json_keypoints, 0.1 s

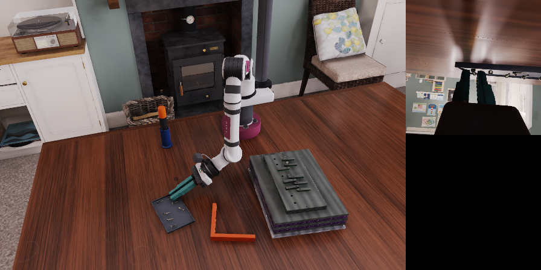R 327 -359 779, 5 -87 -50, 100 6 -1, 9. Camera 1127 -416 1604, -79 17 -59, 25 97 -5
{"arm": {"points": [321.5, -255.5, 839.0, 312.8, -360.3, 779.4, 341.8, -358.6, 779.2]}}

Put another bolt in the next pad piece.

{"arm": {"points": [321.3, -255.5, 839.3, 307.7, -360.5, 779.5, 346.7, -358.1, 779.3]}}
